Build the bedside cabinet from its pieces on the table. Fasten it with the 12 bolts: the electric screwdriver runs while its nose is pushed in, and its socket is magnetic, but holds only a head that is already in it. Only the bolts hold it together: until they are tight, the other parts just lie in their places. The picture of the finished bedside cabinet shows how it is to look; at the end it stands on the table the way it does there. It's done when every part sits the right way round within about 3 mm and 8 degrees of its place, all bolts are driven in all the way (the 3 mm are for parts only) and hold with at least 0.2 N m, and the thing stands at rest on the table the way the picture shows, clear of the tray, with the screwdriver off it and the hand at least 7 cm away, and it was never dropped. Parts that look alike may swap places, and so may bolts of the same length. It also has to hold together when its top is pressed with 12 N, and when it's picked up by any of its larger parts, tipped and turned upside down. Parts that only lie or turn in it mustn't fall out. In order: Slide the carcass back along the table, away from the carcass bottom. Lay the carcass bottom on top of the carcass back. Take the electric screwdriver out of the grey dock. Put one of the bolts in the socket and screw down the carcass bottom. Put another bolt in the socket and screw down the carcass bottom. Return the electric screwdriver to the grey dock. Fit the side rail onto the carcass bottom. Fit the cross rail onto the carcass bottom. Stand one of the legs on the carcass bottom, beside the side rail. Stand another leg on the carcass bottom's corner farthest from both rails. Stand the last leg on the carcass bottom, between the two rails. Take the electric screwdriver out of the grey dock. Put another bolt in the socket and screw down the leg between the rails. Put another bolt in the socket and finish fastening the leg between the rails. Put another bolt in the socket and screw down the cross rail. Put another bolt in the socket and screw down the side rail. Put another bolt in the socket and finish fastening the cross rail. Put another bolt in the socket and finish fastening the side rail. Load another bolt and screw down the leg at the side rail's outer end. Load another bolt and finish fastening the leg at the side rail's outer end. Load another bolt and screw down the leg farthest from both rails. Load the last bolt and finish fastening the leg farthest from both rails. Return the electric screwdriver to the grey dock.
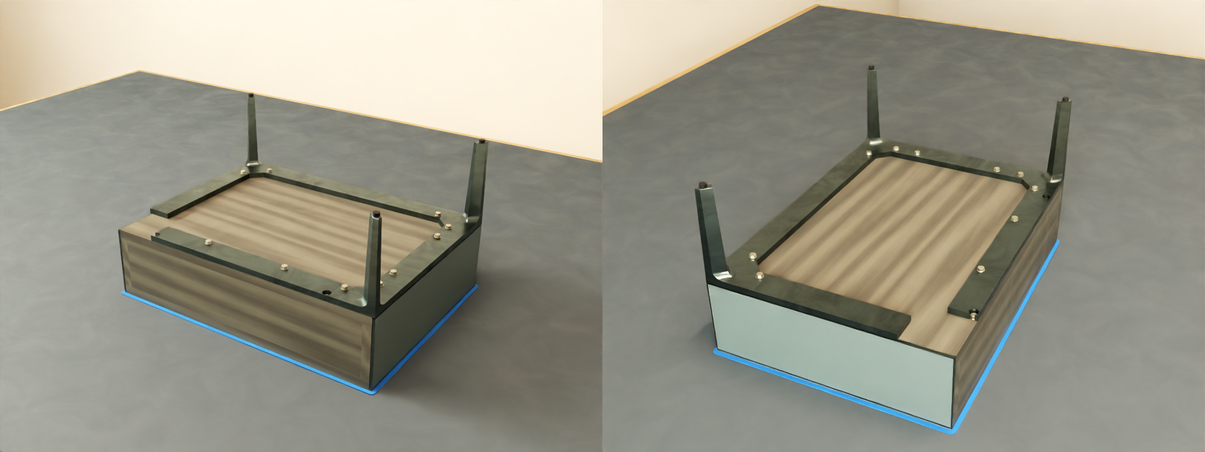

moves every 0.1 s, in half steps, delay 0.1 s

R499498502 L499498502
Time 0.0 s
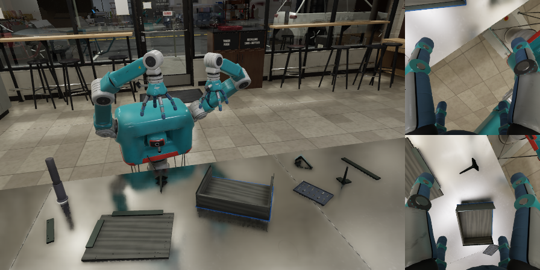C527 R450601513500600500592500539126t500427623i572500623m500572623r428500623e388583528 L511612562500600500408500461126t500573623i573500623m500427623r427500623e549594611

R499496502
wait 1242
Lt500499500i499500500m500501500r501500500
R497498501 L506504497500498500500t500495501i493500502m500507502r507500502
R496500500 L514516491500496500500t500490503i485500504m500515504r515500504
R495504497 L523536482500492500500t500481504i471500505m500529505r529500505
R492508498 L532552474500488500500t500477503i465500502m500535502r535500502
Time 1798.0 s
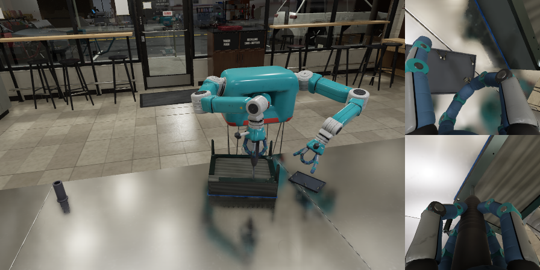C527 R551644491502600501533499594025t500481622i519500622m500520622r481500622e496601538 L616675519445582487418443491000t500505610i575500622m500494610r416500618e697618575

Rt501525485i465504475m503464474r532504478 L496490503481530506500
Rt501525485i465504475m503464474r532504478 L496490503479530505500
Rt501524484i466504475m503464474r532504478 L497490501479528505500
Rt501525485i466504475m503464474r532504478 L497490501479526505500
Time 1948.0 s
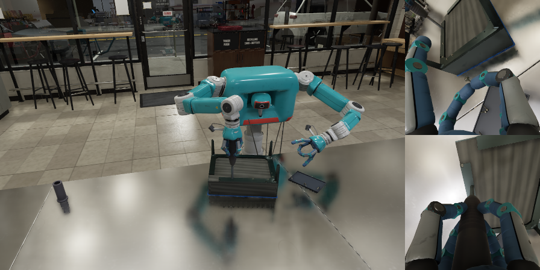C527 R527643494503600500587498549025t500481622i518500622m500520622r481500622e477605545 L611664521414549486484500599000t500506611i575500621m500495610r424500622e700638586

R510470503502500496500
R528456508506500492500 L499496502
R556450513510500485500m500464474r534500475
R581464517513500480500
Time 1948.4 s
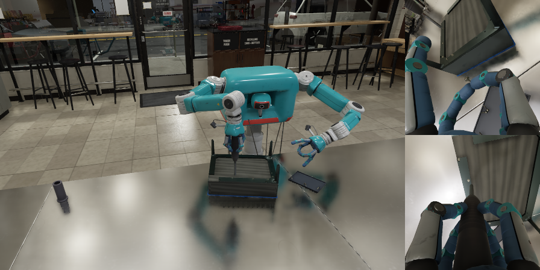C527 R534636495509600504587490549025t500481622i518500622m500520622r481500622e481603543 L611664521414549486484500599000t500506611i575500621m500495610r424500622e700638586

R592474518516500477500
R595472518517500475500
R595474518517500475500
R595478518516498474500e554504487
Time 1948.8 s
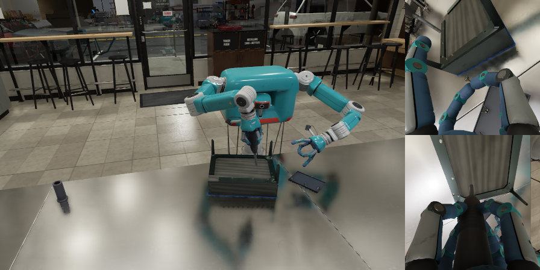C527 R552632499524596516584471547025t500481622i518500622m500520622r481500622e490604540 L611664521414549486484500599000t500506611i575500621m500495610r424500622e700638586

R595480516516500474500 L499498502
R596478514517500475500
R594480515516500477500
R587478514514500478500r534501475
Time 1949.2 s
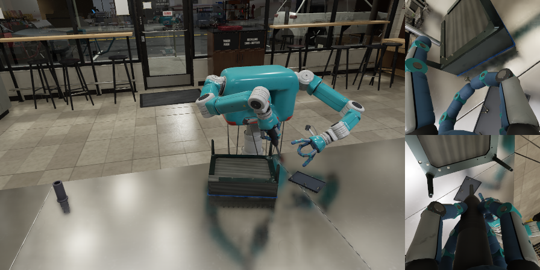C527 R576628503543585529575448541025t500481622i518500622m500520622r481500622e507605537 L611664521414549486484500599000t500506611i575500621m500495610r424500622e700637586

R565482514511500483500i466501475r534501475
R540486510506500488500i466501475r534501475
R520492506504500493500i466501475r534501475
Ri466501475r534501475
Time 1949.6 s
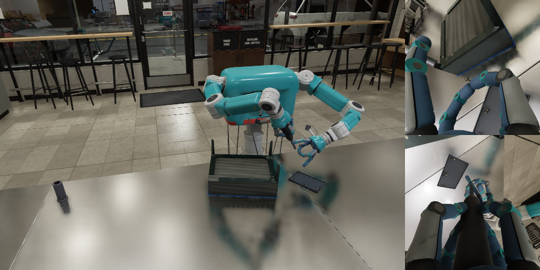C527 R587626504550579535570439538025t500481622i518500622m500520622r481500622e513606537 L611664521414549486484500599000t500506611i575500621m500495610r424500622e700637586

Ri466501475r534501475
Ri466501475r534501475
R498496504i466501475r534501475
Ri466501475r534501475
Ri466501475r534501475
Ri466501475r534501475
Ri466501475r534501475
Ri466501475r534501475
Ri466501475r534501475
Ri466501475r534501475
Ri466501475r534501475
Ri466501475r534501475
Ri466501475r534501475
Ri466501475r534501475
Ri466501475r534501475
Ri466501475r534501475
Ri466501475r534501475
Ri466501475r534501475
Ri466501475r534501476
Ri466501475r534501476
Ri466501475r534501475
Ri466501475r534501475
Ri466501475r534501475
Ri466501475r534501476
Ri466501475r534501476
Ri466501475r534501475
Ri466501475r534501475
Ri466501475r534501475
Ri466501475r534501475
Ri466501475r534501475
Ri466501475r534501475
Ri466501475r534501475
Ri466501475r534501475
Ri466501475r534501475
Ri466501475r534501475
Ri466501475r534501475
Ri466501475r534501475
Ri466501475r534501475
Ri466501475r534501475
Ri466501475r534501475
Ri466501475r534501475
Rt500525484i466501475r534501475
Ri466501475m500464473r534501475
Ri466501475r534501475
Ri466501475r534501475
Ri466501475r534501475
Ri466501475r534501475
Ri466501475r534501475
Ri466501475r534501475
Ri466501475r534501475
Ri466501475r534501475
Ri466501475r534501475
Ri466501475r534501475
Ri466501475r534501475
Ri466501475r534501475
Ri466501475r534501475
Ri466501475r534501475
Ri466501475r534501475
Ri466501475r534501475
Ri466501475r534501475
Ri466501475r534501475
Ri466501475r534501475 Lm500508493
Ri466501475r534501475
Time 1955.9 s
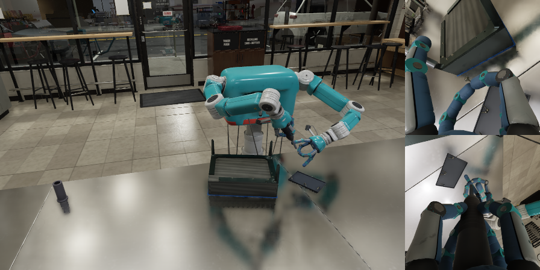C527 R587626505551579535570439537025t500481622i518500622m500520622r481500622e514606537 L611664521414549486484500599000t500506611i575500621m500495610r424500622e700637586

Ri466501475r534501475
Ri466501475r534501475
Ri466501475r534501475
R501496503i466501475r534501475 Lt500496497m500505497
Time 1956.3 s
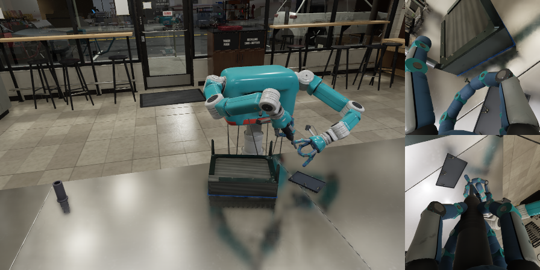C527 R587626505551579535570439537025t500481622i518500622m500520622r481500622e514606537 L611664521414549486484500599000t500505611i575500621m500496609r424500622e700637586

R503498506i466501475r534501475
R506502510i466501475r534501475
R509508514i466501475r534501475
R510510514i466501475r534501475
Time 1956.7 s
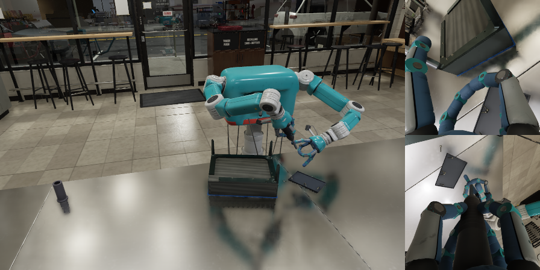C527 R588627506551579535570439537025t500481622i518500622m500520622r481500622e514607537 L611664521414549486484500599000t500504610i575500621m500496609r424500622e700637586

R510506512i466501475r534501475 Lm500506496
R505502507i466501475r534501475
Ri466501475r534501475
Ri466501475r534501475 Lt500496497
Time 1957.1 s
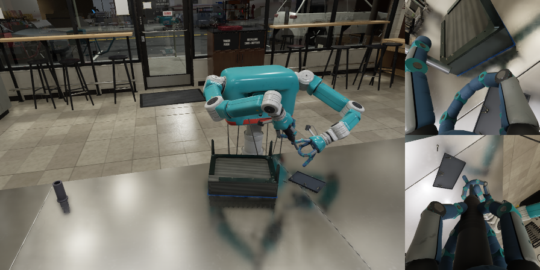C527 R590629508551579535570439537025t500481622i518500622m500520622r481500622e513609537 L611664521414549486484500599000t500504610i575500621m500496610r424500622e700637586

Ri466501475r534501475
Ri466501475r534501475
Ri466501475r534501475
Ri466501475r534501475
Ri466501475r534501475
Ri466501475r534501475
Ri466501475r534501475
Ri466501475r534501475
Ri466501475r534501475
Ri466501475r534501475
Ri466501475r534501475
Ri466501475r534501475
Ri466501475r534501475
Ri466501475r534501475
Ri466501475r534501475
Ri466501475r534501475
Ri466501475r534501476
Ri466501475r534501476
Ri466501475r534501475
Ri466501475r534501475
Ri466501475r534501475
Ri466501476r534501476
Ri466501476r534501476
Ri466501475r534501475
Ri466501475r534501476
Ri466501475r534501476
Ri466501475r534501476
Ri466501475r534501476
Ri466501475r534501476
Ri466501475r534501476
Ri466501475r534501476
Ri466501475r534501476
Ri466501475r534501476
Ri466501475r534501476 L501498503
Ri466501475r534501476 L503500504
Ri466501475r534501476 L506504505
Ri466501475r534501476 L506506505
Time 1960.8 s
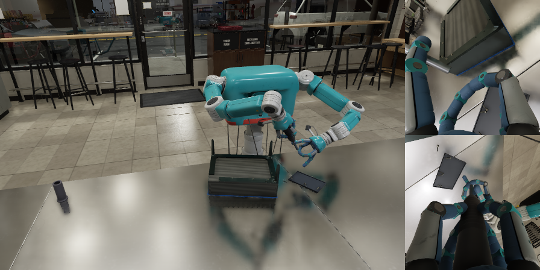C527 R590629508551579535570439537025t500481622i518500622m500520622r481500622e513609537 L611665521414549486484500599000t500504610i575500621m500496610r424500622e700638587

Ri466501475r534501476
Ri466501475r534501476
Ri466501475r534501476 L496492498
Ri466501475r534501476 L495488497
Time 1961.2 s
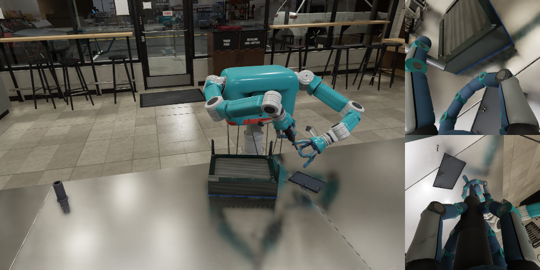C527 R590629508551579535570439537025t500481622i518500622m500520622r481500622e513609537 L612666521414549486484500599000t500504610i575500621m500496610r424500622e700638587

Ri466501475r534501476 L496490500
Ri466501475r534501476 L497494501
Ri466501475r534501476
Ri466501475r534501476
Ri466501475r534501476 L499496502
Ri466501475r534501476
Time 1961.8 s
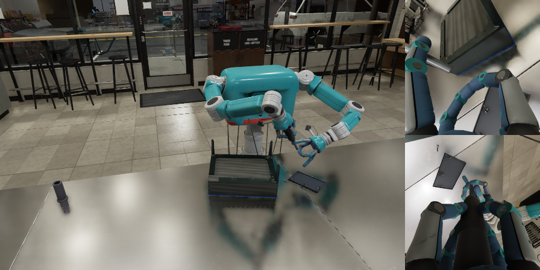C527 R590629508551579535570439537025t500481622i518500622m500520622r481500622e513609537 L611664521414549486484500599000t500504610i575500621m500496610r424500622e700637586

Ri466501475r534501476
Ri466501475r534502476
Ri466502475r534502476
Ri466502475r534502476
Ri466502475r534502476
Ri466502475r534502476
Ri466502475r534502476
Ri466502475r534502476
Ri466502475r534502476
Ri466502475r534502476
Ri466502475r534502476
Ri466502475r534502476
Ri466502475r534502475
Ri466502475r534502475
Ri466502475r534502476
Rt500525485i466502475r534502476
Ri466502475r534502476
Ri466502475r534502475
Ri466502475r534502475
Ri466502475r534502475
Ri466502475r534502476
Ri466502475r534502476
Ri466502475m500464472r534502475
Ri466502475r534502475
Ri466502475r534502476
Ri466502475r534502476
Ri466502475r534502476
Ri466502475r534502476
R499494502i466502475r534502475
R496492498i466502475r534502475
R491486495i466502475r534502476
R489480492i466502475r534502476
R489480492i466502475r534502476
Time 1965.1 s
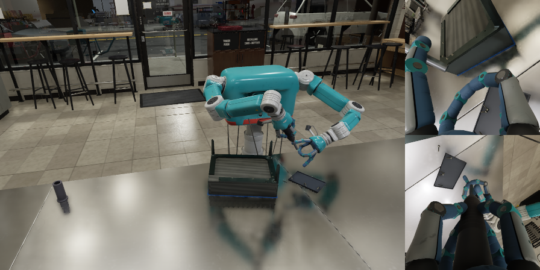C527 R588627506550579535570439537025t500481622i518500622m500520622r481500622e514608537 L611664521414549486484500599000t500504610i575500621m500496610r424500622e700637586

R490484493i466502475r534502475
R493490496i466502475r534502475
Ri466502475r534502476
R499494502i466502475r534502476
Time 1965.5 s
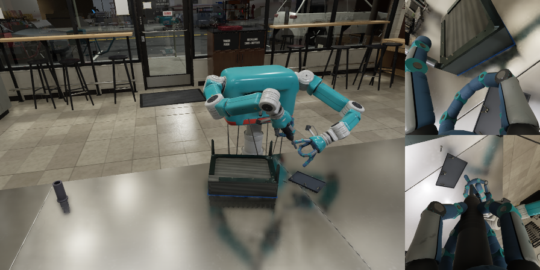C527 R587626505551579535570439537025t500481622i518500622m500520622r481500622e514606537 L611664521414549486484500599000t500504610i575500621m500496610r424500622e700637586

Ri466502475r534502476
Ri466502475r534502475
Ri466502475r534502475
Ri466502475r534502476
Ri466502475r534502476
Ri466502475r534502476
Ri466502475r534502476
Ri466502475r534502476
Ri466502475r534502476
Ri466502475r534502476
Ri466502475r534502476
Ri466502475r534502476
Ri466502475r534502476
Ri466502475r534502476
Ri466502475r534502476
Ri466502475r534502476
Ri466502475r534502476
Ri466502475r534502476
Ri466502475r534502476
Ri466502475r534502476
Ri466502475r534502476
Ri466502475r534502476
Ri466502475r534502476
Ri466502475r534502476
Ri466502475r534502476
Ri466502475r534502476
Ri466502475r534502476
Ri466502475r534502476
Ri466502475r534502476
Ri466502475r534502476
Ri466502475r534502476
R497492501i466502475r534502476
R492484498i466502475r534502476
R487472495i466502475r534502476
R482462491i466502475r534502476
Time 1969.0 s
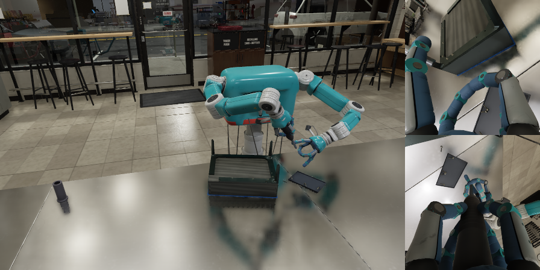C527 R586624504550579535570439537025t500481622i518500622m500520622r481500622e514605537 L611664521414549486484500599000t500504610i575500621m500496610r424500622e700637586

R480462490i466502475r534502476
R483470493i466502475r534502476
R490480497i466502475r534502476
Ri466502475r534502476
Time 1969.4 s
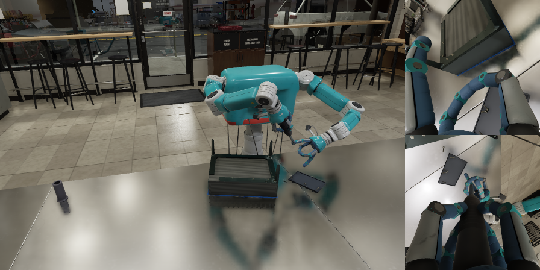C527 R583618502551579535570439537025t500481622i518500622m500520622r481500622e514601537 L611664521414549486484500599000t500504610i575500621m500496610r424500622e700637586

Ri466502475r534502476
R499496502i466502475r534502476
Ri466502475r534502476
Ri466502475r534502476
Ri466502475r534502476
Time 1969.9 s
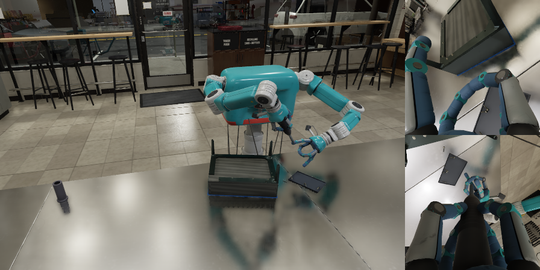C527 R582617502551579535570439537025t500481622i518500622m500520622r481500622e514600537 L611664521414549486484500599000t500504610i575500621m500496610r424500622e700637586

Ri466502475r534502476
Ri466502475r534502476
Ri466502475r534502476
Ri466502475r534502476
Ri466502475r534502476
Ri466502475r534502476
Ri466502475r534502476
Ri466502475r534502476
Ri466502475r534502476
Ri466502475r534502476
Ri466502475r534502476
Ri466502475r534502476
Ri466502475r534502476
Ri466502475r534502476
Ri466502475r534502476
Ri466502475r534502476
Ri466502475r534502476
Ri466502475r534502476
Ri466502475r534502476
Ri466502475r534502476
Ri466502475r534502476
Ri466502475r534502476
Ri466502475r534502476
Ri466502475r534502476
Ri466502475r534502476
R491498504499500502500i466502475r534502476e485498499 L499498502498502495500
R477504509497500505500i466502475r534502476 L499498502497506489500t500497498m500504497r501500500e500482487
R454508514492500511500i466502475r534502476 L499496502492510480500m500505497r500500501
R434508522487500516500i466502475r534502476 L497490501486516470500m500504497
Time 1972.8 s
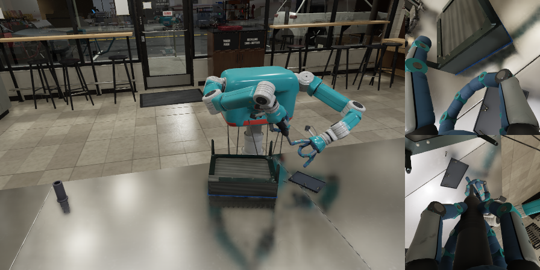C527 R577619503547582532572443539025t500481622i518500622m500520622r481500622e507600537 L611664520418556488489504599000t500504610i575500621m500496610r425500622e700633584

R422520529487500520500i466502475r534502476 L496498507485522460500i501500500m500505497r499500500
R417520529486500522500i466502475r534502476 L496496503483524455500t500496497m500505496
R414522532486500522500i466502475r534502476 L496496503482526452500t500498498i504500498m500504497r496500498
R411520533484500521500i466502475r534502476e416490526 L496496503485530451500t500501500i511500494m500500499r488500493
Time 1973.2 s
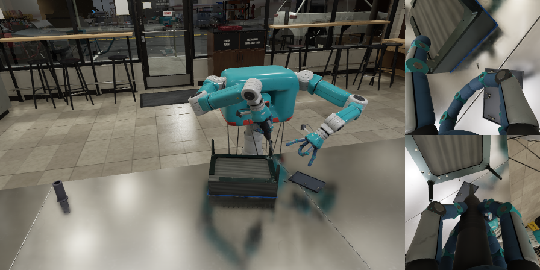C527 R559625509533592523580460544025t500481622i518500622m500520622r481500622e490603540 L611665521439579493510517598000t500504610i577500621m500496610r423500622e695622575

R411518533484500523500i466502475r534502476 L496496503489532452500t500504501i516500491m500495501r486500492
R412518531485500524500i466502475r534502476 L497496501491532452500i515500491r488500492
R413518529488500523500i466502475r534502476e432492535 L499498502493532453500t500504501i511500492m500495502r491500493
R411514528486498522500i466502475r534502476e430472543 L497496501494534454500i506500495r493500494
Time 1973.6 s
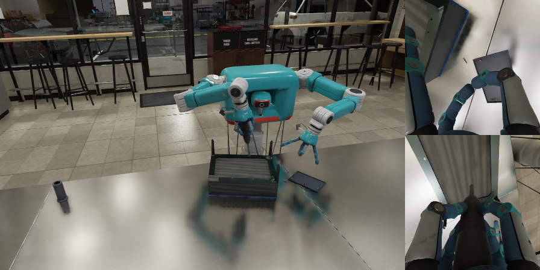C527 R539630514517598511586480548025t500481622i518500622m500520622r481500622e473600547 L611665521469595498540514591003t500508611i593500611m500492611r409500613e684611567

R415514530486498522500i466502475r534502476 L495496504494532459500t500502500r494500495e441470470
R423512527487500520500i466502475r534502476e446480544 L495496504496528464500m500499500
R442514520490500515500i466502475r534502476 L498500504499520472500m500499500
R465502511493500510500i466502475r534502476 L499494502499512481500
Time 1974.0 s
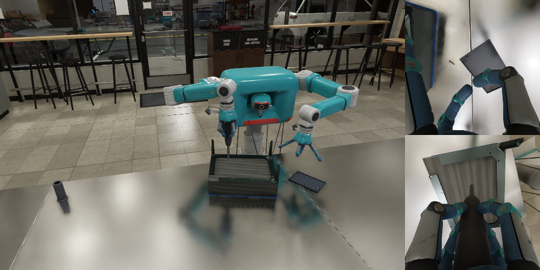C527 R522634519502600502587497549025t500481622i518500622m500520622r481500622e461596556 L611666521496600500560502580006t500510611i596500609m500491611r403500608e673607561

R482498509i466502475r534502476 L498494504498506490500
Ri466502475r534502476
Ri466502475r534502476
Ri466502475r534502476
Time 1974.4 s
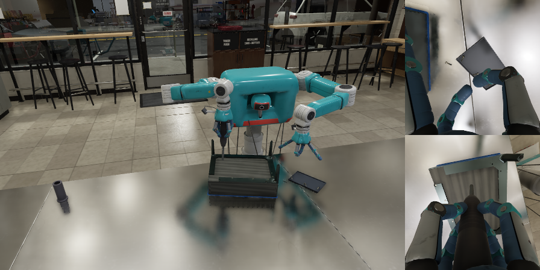C527 R519635520500600500587500549025t500481622i518500622m500520622r481500622e459596558 L611665521501600499562500578007t500510611i596500609m500490611r403500608e671606561

Ri466502475r534502476
Ri466502475r534502476
Ri466502475r534502476
Ri466502475r534502476
Ri466502475r534502476
Ri466502475r534502476
Ri466502475r534502476
Ri466502475r534502476
Ri466502475r534502476
Ri466502475r534502476
Ri466502475r534502476
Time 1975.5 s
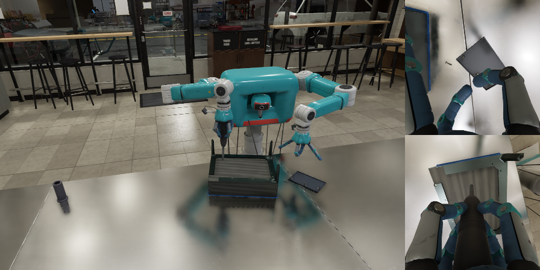C527 R519635520500600500587500549025t500481622i518500622m500520622r481500622e459596557 L611665521500600499562500578007t500510611i596500609m500490611r403500608e671606561

Ri466502475r534502476
Ri466502475r534502476
Ri466502475r534502476
Ri466502475r534502476
Ri466502475r534502476
Ri466502475r534502476
Ri466502475r534502476
Ri466502475r534502476
Ri466502475r534502476
Ri466502475r534502476
Ri466502475r534502476
Ri466502475r534502476
Ri466502475r534502476
Ri466502475r534502476
Ri466502475r534502476
Ri466502475r534502476
Ri466502475r534502476
Ri466502475r534502476
Ri466502475r534502476
Ri466502475r534502476
Ri466502475r534502476
Ri466502475r534502476
Ri466502475r534502476
Ri466502475r534502476
Ri466502475r534502476
Ri466502475r534502476
Ri466502475r534502476
Ri466502475r534502476
Ri466502475r534502476
Ri466502475r534502476
Ri466502475r534502476
Ri466502475r534502476
Ri466502475r534502476 L499498502500496500500
Ri466502475r534502476 L499498502500488500500
Ri466502475r534502476 L498498499500472500500
Ri466502475r534502476 L495500497500456500500
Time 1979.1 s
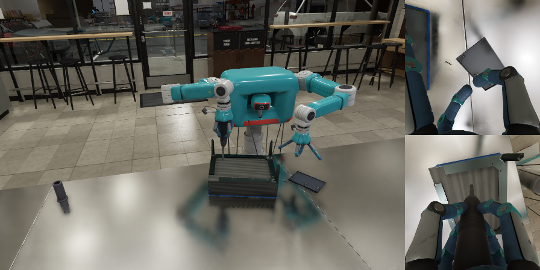C527 R519635520500600500587500549025t500481622i518500622m500520622r481500622e459596557 L611665521500600500559500581007t500510611i596500609m500490611r403500608e671606561

Ri466502475r534502476 L493500496500446500500
Ri466502475r534502476 L491500495500438500500
Ri466502475r534502476 L490500497500434500500
Ri466502475r534502476 L491500500499434502500
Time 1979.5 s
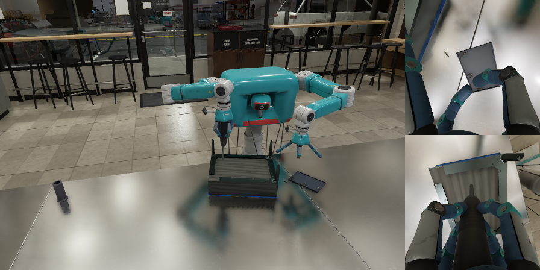C527 R519635520500600500587500549025t500481622i518500622m500520622r481500622e459596557 L609666520500600500523500597007t500510611i596500609m500490611r403500608e669606560

Ri466502475r534502476 L492500498497434501500
Ri466502475r534502476 L493502496500434500500
Ri466502475r534502476 L493502496500434500500
Ri466502475r534502476 L493502496500434500500
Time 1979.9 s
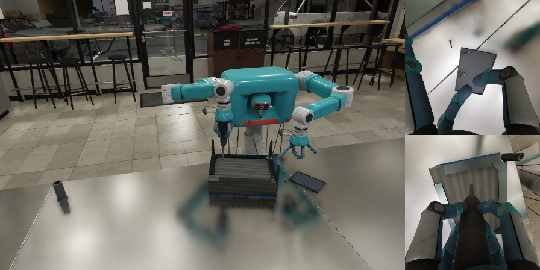C527 R519635520500600500587500549025t500481622i518500622m500520622r481500622e459596557 L607667519500600500467500594007t500510611i596500609m500490611r403500608e667607560

Ri466502475r534502476 L492502498500434500500
Ri466502475r534502476 L494502499500434500500
Ri466502475r534502476 L496504500500434500500
Ri466502475r534502476 L498506499500434500500
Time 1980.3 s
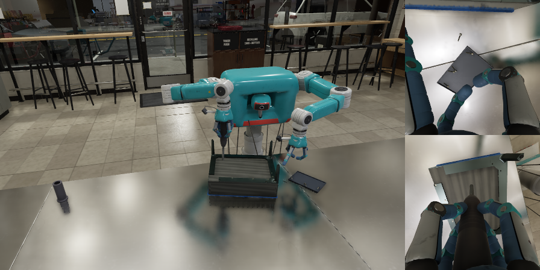C527 R519635520500600500587500549025t500481622i518500622m500520622r481500622e459596557 L606668518500600500430500571007t500510611i596500609m500490611r403500608e665607559

Ri466502475r534502476 L500506500498434499500
Ri466502475r534502476 L499506502498434499500
Ri466502475r534502476 L499506502500436500500
Ri466502475r534502476 L500508500500434500500
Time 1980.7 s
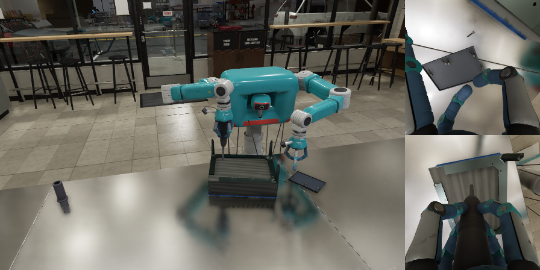C527 R519635520500600500587500549025t500481622i518500622m500520622r481500622e459596557 L606670518501600500403501523007t500510611i596500609m500490611r403500608e664609559

Ri466502475r534502476 L499508502500434500500
Ri466502475r534502476 L499508502500434500500
Ri466502475r534502476 L499506502500434500500
Ri466502475m499463471r534503476 L497506501500434500500
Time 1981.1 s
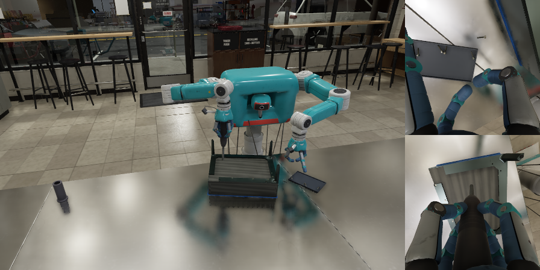C527 R519635520500600500587500549025t500481622i518500622m500520622r481500622e459596557 L605672518500600501402501479007t500510611i596500609m500490611r403500608e664610559

Ri466502475r534503476 L497508501498434499500
Ri466502475r534503476 L499508502498434499500
Ri466502475r534503476 L501506503500434500500
Ri466502475r534503476 L501506503500434500500
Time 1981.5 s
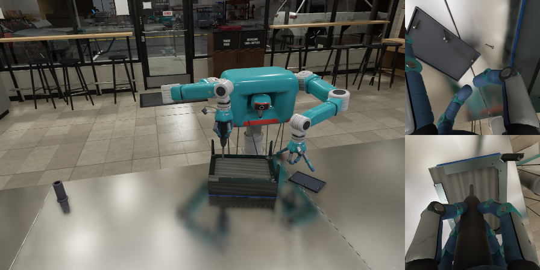C527 R519635520500600500587500549025t500481622i518500622m500520622r481500622e459596557 L605675518500600500429501430007t500510611i596500609m500490611r403500608e664611559

Ri466502475r534503476 L499508502500434500500
Ri466502475r534503476 L499508502500434500500
Ri466503475r534503476 L499508502500434500500
Ri466503475r534503476 L499508502500434500500
